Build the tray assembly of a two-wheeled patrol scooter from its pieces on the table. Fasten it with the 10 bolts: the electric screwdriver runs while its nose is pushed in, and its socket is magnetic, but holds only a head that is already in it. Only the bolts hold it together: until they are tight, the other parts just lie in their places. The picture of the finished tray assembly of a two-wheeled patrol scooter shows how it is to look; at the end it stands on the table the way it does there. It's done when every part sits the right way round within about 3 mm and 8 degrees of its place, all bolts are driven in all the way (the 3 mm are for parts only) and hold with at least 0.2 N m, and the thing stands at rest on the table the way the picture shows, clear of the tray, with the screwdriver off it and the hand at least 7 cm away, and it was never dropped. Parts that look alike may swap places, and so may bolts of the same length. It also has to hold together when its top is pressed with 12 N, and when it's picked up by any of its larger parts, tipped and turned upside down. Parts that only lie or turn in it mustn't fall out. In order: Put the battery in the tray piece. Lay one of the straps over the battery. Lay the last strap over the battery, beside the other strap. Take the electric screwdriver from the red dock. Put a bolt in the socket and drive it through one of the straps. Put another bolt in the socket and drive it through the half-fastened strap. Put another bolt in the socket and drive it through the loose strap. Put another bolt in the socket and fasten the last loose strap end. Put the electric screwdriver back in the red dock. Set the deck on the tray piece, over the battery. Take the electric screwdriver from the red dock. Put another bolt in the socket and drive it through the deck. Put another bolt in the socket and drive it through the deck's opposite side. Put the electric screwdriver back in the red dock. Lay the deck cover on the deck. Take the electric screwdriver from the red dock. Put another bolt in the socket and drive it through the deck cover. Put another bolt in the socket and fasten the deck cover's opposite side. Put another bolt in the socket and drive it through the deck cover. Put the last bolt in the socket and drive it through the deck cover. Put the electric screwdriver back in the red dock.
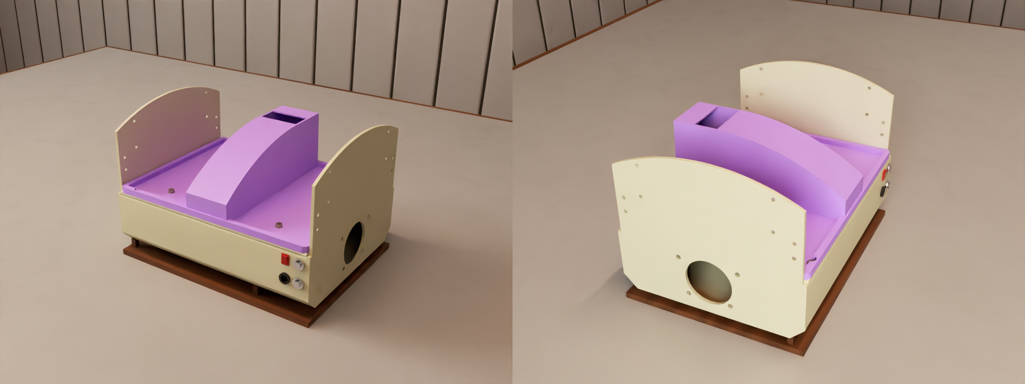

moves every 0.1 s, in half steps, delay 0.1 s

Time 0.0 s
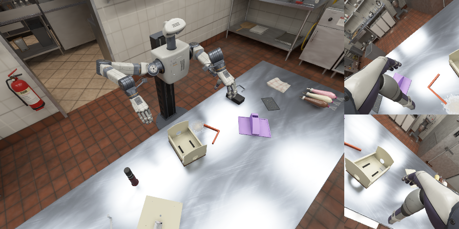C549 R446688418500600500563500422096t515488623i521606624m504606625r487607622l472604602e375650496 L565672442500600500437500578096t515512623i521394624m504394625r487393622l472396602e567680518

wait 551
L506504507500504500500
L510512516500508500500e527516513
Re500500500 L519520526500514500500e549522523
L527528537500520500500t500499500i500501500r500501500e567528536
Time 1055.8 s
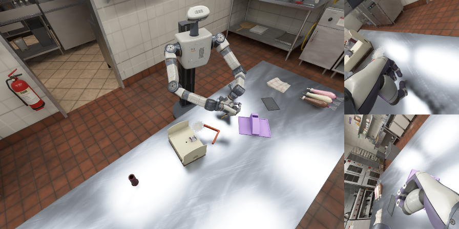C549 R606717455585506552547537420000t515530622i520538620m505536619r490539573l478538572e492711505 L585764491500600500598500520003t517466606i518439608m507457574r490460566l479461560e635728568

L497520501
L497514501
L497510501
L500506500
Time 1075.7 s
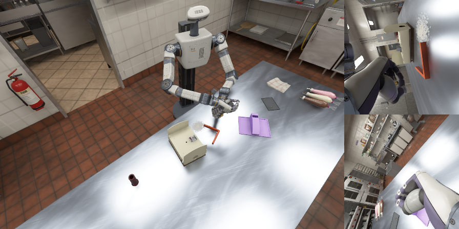C549 R595700444594505534532525409000t515530622i520538620m505536619r490539573l478538572e479704502 L572743449521549415593516533000t517461606i519448608m507457570r491460563l478461556e621737568

R498500499
hold
R499502502
hold
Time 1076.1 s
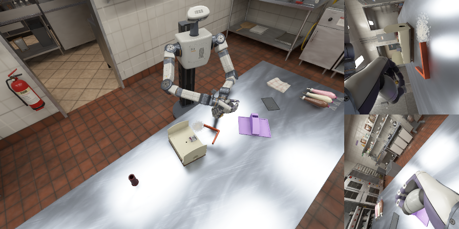C549 R595700444594505534532525409000t515530622i520538620m505536619r490539573l478538572e479705503 L572743449521549416593516533000t517461606i519448608m507457570r491460563l478461556e621737568

R499500502
R499500502
hold
hold
R498500499
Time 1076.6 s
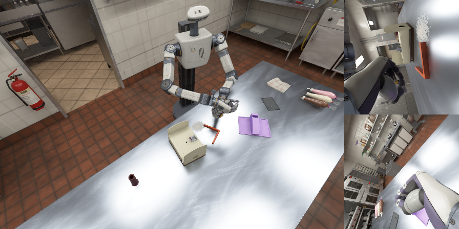C549 R595700444594505534532525409000t515530622i520538620m505536619r490539573l478538572e479705503 L572743449521549416593516533000t517461606i519448608m507457570r491460563l478461556e621737568

R498502499
hold
hold
R499500502
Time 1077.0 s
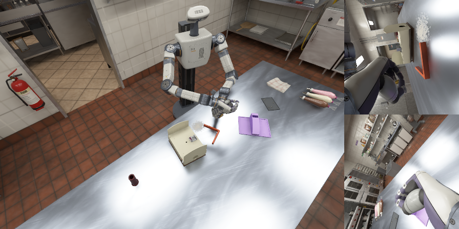C549 R595701444594505534532525409000t515530622i520538620m505536619r490539573l478537572e479705503 L572743449521549416593516533000t517461606i519448608m507457570r491460563l478461556e621737568

hold
R499502502
hold
hold
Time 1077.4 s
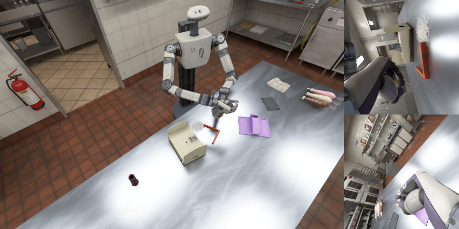C549 R595701445594505534532525409000t515530622i520538620m505536619r490539573l478538572e479705503 L572743449521549416593516533000t517461606i519448608m507457570r491460563l478461556e621737568

hold
R500500500
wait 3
R500498500
R500496500
R500494500499500502500
R500492500
R501492498
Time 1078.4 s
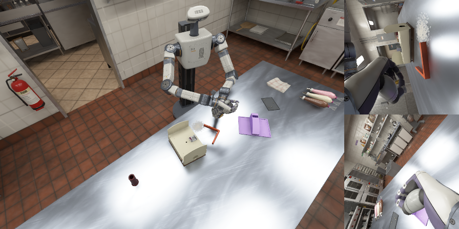C549 R595701444594505534532525409000t515530622i520538620m505536619r490539573l478538572e479705503 L572743449521549415593516533000t517461606i519448608m507457570r491460563l478461556e621737568

R501492498
R502490496
R501490498
R502490501
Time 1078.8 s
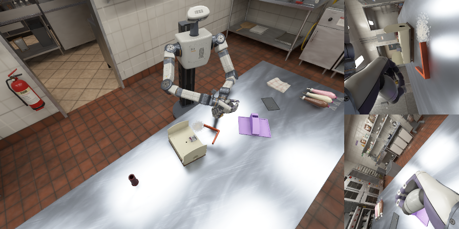C549 R595700444594505534532525409000t515530622i520538620m505536619r490539573l478538572e479704502 L572743449521549416593516533000t517460606i519448608m507457570r491460563l478461556e621737568

R502492501
hold
hold
hold
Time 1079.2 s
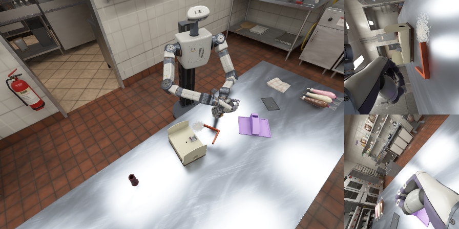C549 R595698444594506534532525409000t515530622i520538620m505536619r490539573l478538572e479704502 L572743449521549416593516533000t517460606i519448608m507457570r491460563l478461556e621737568

hold
hold
hold
hold
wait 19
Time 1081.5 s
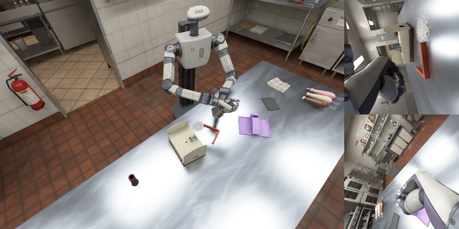C549 R595698444594506534532525409000t515530622i520538620m505536619r490539573l478538572e480704502 L572743449521549416593516533000t517460606i519448608m507457570r491460563l478461556e621737568

hold
hold
hold
hold
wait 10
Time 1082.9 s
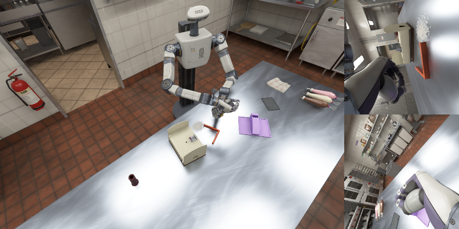C549 R595698444594506534532525409000t515530622i520538620m505536619r490539573l478538572e480704502 L572743449521549416593516533000t517460606i519448608m507457570r491460563l478461556e621737568

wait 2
R500496500t503511497i496490494m500500499 L499500502t501497499i501503499r499499499
R499492497t503508498i497493496m500501500 L498500504t501494497i501505497m500500497r500499498l501499498
R495488491499504502500t502505499i498495497m500502501 L498500510t501495498i501504498m500500498r500500498
R491484482496508503500t502504500i498496498m500502502 L496500514501500503500t500499499i500500499m500500501r500501501l501500501
R481482471495514502500t502503500i499497499m500502502e485478495 L496498514503498504500t500506500i499492500m499499504r500500502l500500503
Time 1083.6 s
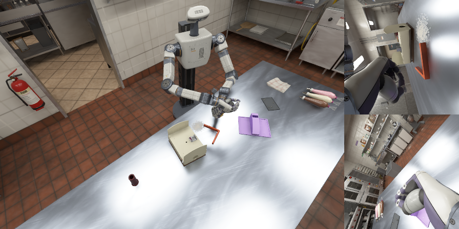C549 R595697443594506533531525408000t515530623i521539621m505537620r490539573l478537572e479703502 L572743450521549415593516533000t518459606i520449607m507457568r490459561l479460555e621738569

R469482459493520501500t501502500i499498499e476474495 L498496508506496507500t500507501i499490501m499500506r500500502
R457484446491526500500m500502501e468468494 L503494499510492511500i499492501m500500502r500500502l500500502
R445486434489534499500t501501500i498498499 L507492490517488517500m500500502r500500502
R439488432489536499500 L509490480517486519500r500500502
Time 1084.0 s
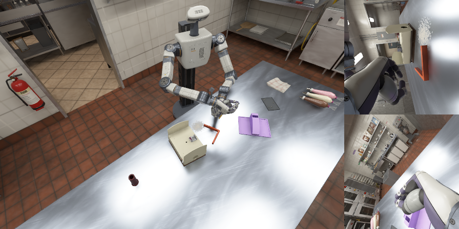C549 R589694434598507519517520404000t515529623i522540622m505539622r490539573l478537572e475698501 L571743452521554418591519536002t518465606i519440608m506457574r490460563l479460558e619739570

R444490441489530499500 L512486475517484519500r500500502l500501501
R449496445491528500500i500498499e497536512 L513490473519482520500e489474473
R446498437491534500500 L514488469518478522500
R441496428489538499500 L521486466518474524500e484472468
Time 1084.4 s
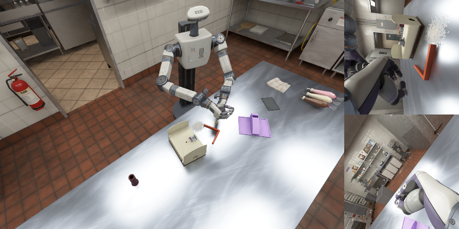C549 R577692419600506495495512401000t515528623i521540622m505540622r490539573l478537572e470697501 L574741447521568430583526550004t518467607i518439608m506456574r490460566l479461559e616736564

R438496425487540499500i499499499 L520486463517470526500e486470465
R437500426487540499500 L519486460515468525500
R437504426487540499500 L519488460510466525500
R438502425487540499500 L521488461509466524500e469476472
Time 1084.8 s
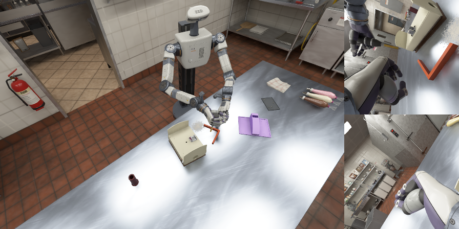C549 R562691401593503464464502407000t515528623i521540621m505540622r490539573l478538571e480711505 L578739439520581445561533572004t518467607i518439608m506456574r490460566l479461559e609729555

R447508433489536499500 L521488461505464522500e485468471
R458516447494530499500 L521486461501462521500e493466472
R468526461496524498500 L519488465499464522500e494468475
R479530470496518498500 L520488467495464520500e497468479
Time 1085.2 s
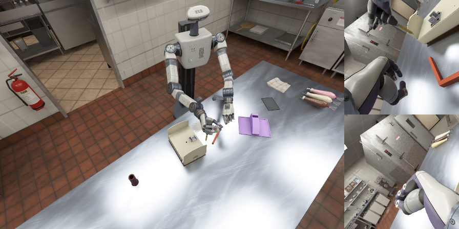C549 R551693387584499445445496416000t515528623i521539621m505540622r490539573l478538571e491714507 L582737431520586453537538585004t518467607i518439608m506456574r490460566l479461559e607724550

R490534484 L516490475494470517500e497472483
R500532496 L514490480493474514500e496478485
R502522501502502501500 L509494486495482511500
R503514504 L505496489497488507500e499488493
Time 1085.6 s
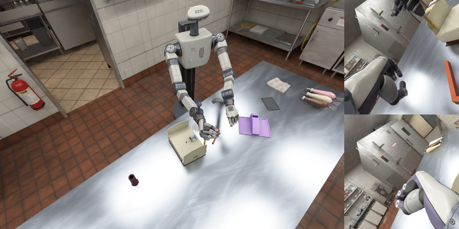C549 R548700383579497439439495421000t515528623i521539621m505540622r490539573l478538571e500715509 L586735425519587454509545589004t518466607i518439608m506456574r490460566l479461559e605717546

L504498495
hold
R500498500
hold
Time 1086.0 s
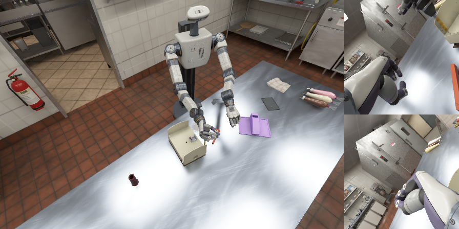C549 R548701383579497439439495421000t515528623i521539621m505540622r490539573l478538571e501716509 L587735424518587454505546589004t518466607i518439608m506456574r490460566l479461559e606716545

R500498500502500501500
hold
R502498501
hold
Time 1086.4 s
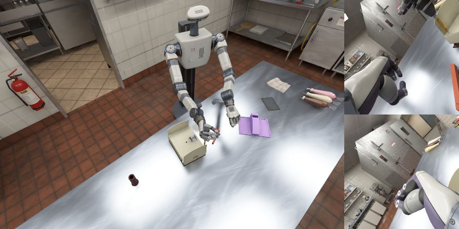C549 R548701383579497439439496421000t515528623i521539621m505540622r490539573l478538571e500716509 L587735424518587454505546589004t518466607i518439608m506456574r490460566l479461559e606716545

hold
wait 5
R500498500
hold
hold
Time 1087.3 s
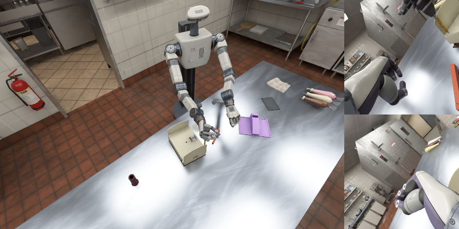C549 R548702383579497439439496421000t515528623i521539621m505540622r490539573l478538571e500716509 L587735424518587454505546589004t518466607i518439608m506456574r490460566l479461559e606716545

hold
hold
hold
hold
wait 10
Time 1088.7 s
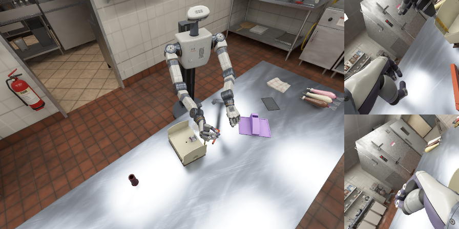C549 R548701383579497439439496421000t515528623i521539621m505540622r490539573l478538571e500716509 L587735424518587454505546589004t518466607i518439608m506456574r490460566l479461559e606716545

Rt500502500
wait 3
Rt501503499
hold
hold
Rt501502500
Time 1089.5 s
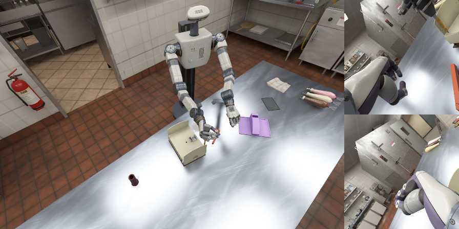C549 R548701383579497439439496421000t515527623i521539621m505540622r490539573l478538571e500716509 L587735424518587454505546589004t518466607i518439608m506456574r490460566l479461559e606716545

hold
hold
hold
hold
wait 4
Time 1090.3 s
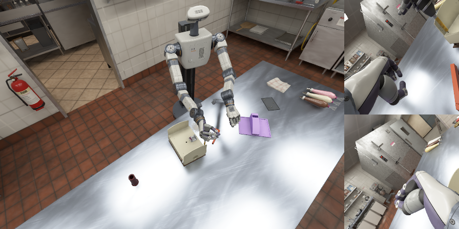C549 R548701383579497439439496421000t515527623i521539621m505540622r490539573l478538571e500716509 L587735424518587454505546589004t518466607i518439608m506456574r490460566l479461559e606716545

hold
hold
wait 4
R499500502
R499502502
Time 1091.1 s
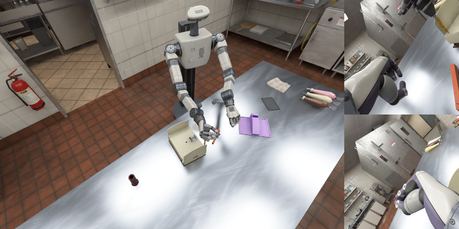C549 R548701383579497439439496421000t515527623i521539621m505540622r490539573l478538571e500716509 L587735424518587454505546589004t518466607i518439608m506456574r490460566l479461559e606716545

R497504501
R496504503
hold
R499502502
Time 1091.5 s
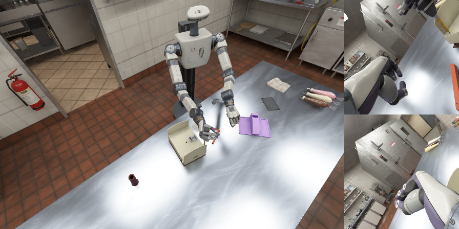C549 R548702383579497439439496421000t515527623i521539621m505540622r490539573l478538571e500717510 L587735424518587454505546589004t518466607i518439608m506456574r490460566l479461559e606716545

R500500500
R501500498
hold
R502500501
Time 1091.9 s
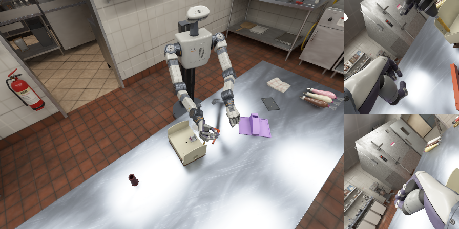C549 R548703383579497439439496421000t515527623i521539621m505540622r490539573l478538571e500717510 L587734424518587454505546589004t518466607i518439608m506456574r490460566l479461559e606716545

hold
R501502503
hold
hold
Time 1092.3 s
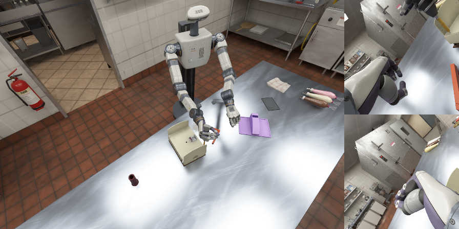C549 R548703384579497439439495421000t515527623i521539621m505540622r490539573l478538571e500717510 L587734424518587454505546589004t518466607i518439608m506456574r490460566l479461559e606716545

hold
hold
hold
hold
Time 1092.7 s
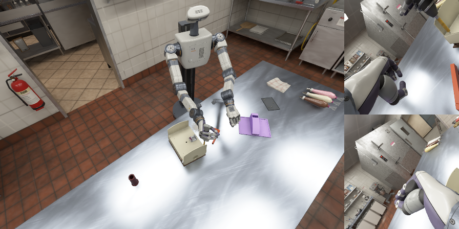C549 R548703384579498439439495421000t515527623i521539621m505540622r490539573l478538571e500717510 L587734424518587454505546589004t518466607i518439608m506456574r490460566l479461559e606716545

hold
hold
hold
hold
hold
hold
hold
hold
Rt500503499
hold
hold
Rt500502500
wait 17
Rt501502500
hold
hold
hold
hold
hold
hold
R503500499
R504500500
R504500500
